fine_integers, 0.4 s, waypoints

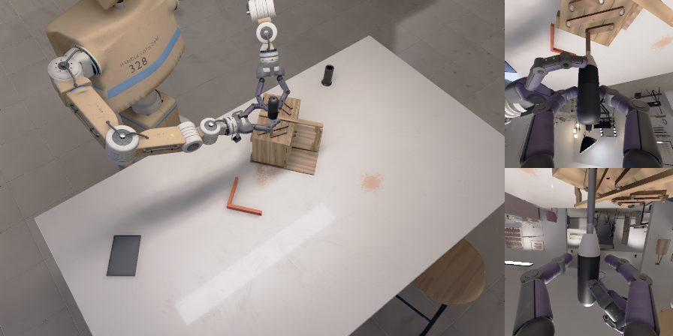R 572 48 1050, 50 85 -19, -86 50 0, 50, tips 0 -34 146, 0 33 146. L 571 55 1084, 41 -47 -79, 74 67 -1, 28, tips 0 22 145, 0 -23 146. Base. Camera 996 -780 2135, -28 47 -84, 85 52 0
57166,4800,104985,-9038,15826,7535,5036,0,-3385,14575,0,3311,14642,57135,5549,108442,10168,22985,-3692,2808,0,2198,14523,0,-2269,14615,0,0,0

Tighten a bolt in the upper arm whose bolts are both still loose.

57117,4860,104534,-9030,15837,7540,5100,0,-3478,14577,0,3331,14640,57158,5568,108097,10164,22985,-3684,1294,0,-509,13310,0,1870,12331,-2,-8,0
